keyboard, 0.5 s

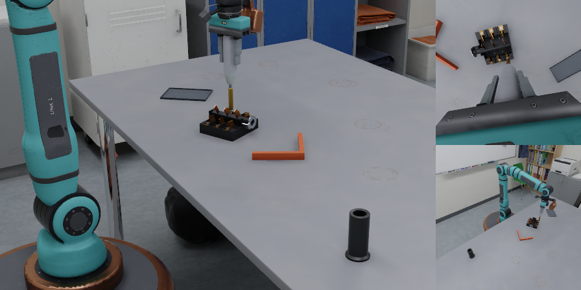R 14 576 1936, -1 100 -1, -79 -1 62, 37. Base. Camera 764, -1 40 92, 100 3 0

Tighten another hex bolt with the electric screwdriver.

> d1 r3 w1 x37
